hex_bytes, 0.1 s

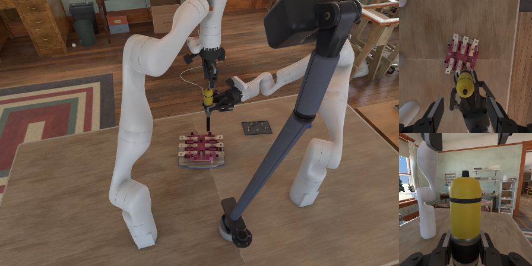R 34 706 864, -87 0 -49, -49 0 87, 35. L 31 575 863, 0 100 0, -25 0 97, 62. Camera 989, -1 71 70, 100 1 0

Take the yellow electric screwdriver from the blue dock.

800800800800800800FEB800800800800800800464
